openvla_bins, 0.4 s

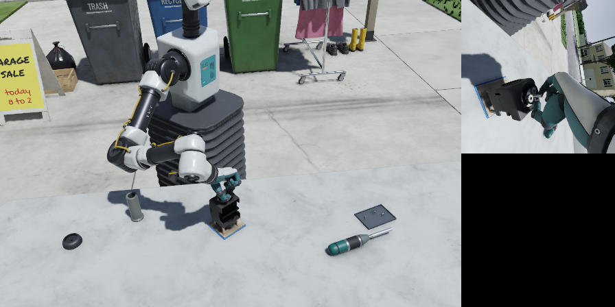R 3 140 1274, 44 81 39, 35 -55 76, 3, tips 18 34 106, 18 60 107, 7 45 65, -10 42 58, -21 41 53. Base. Camera 1750, -6 -81 -58

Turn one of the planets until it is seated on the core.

134 132 125 128 127 127 22 128 124 128 127 132 128 128 128 128 128 128 128 128 128 128 128 128 128
